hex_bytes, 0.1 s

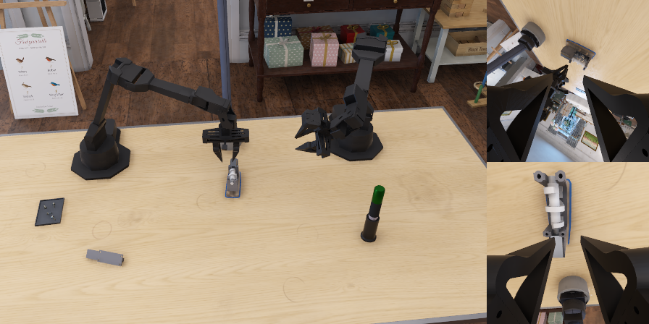R -58 1047 1261, 2 100 1, -100 2 0, 32. L 165 932 1198, -71 64 31, 0 44 -90, 38. Camera 1152, 0 64 76, 100 0 0

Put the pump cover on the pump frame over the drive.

8978C07C87E689B79C4538008008008008008006BA
